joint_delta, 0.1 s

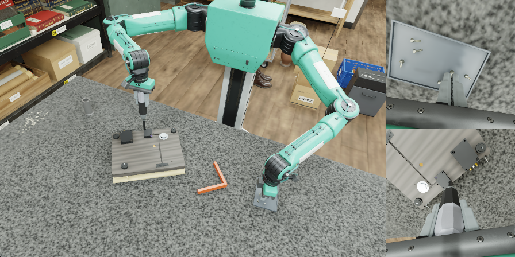R joints 82 52 -80 105 86 -95 48, 574 -270 997, 0 0 -100, 9 -100 0, 32. L joints 64 45 -81 77 75 -75 -44, 654 342 775, 0 -3 -100, 97 25 0, 2. Torso joints 646. Base. Camera 1359 272 1751, -67 -25 -69, -40 91 6

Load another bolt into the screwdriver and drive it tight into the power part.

R515492510503515479513490 L504504503506502494501498 B500500500
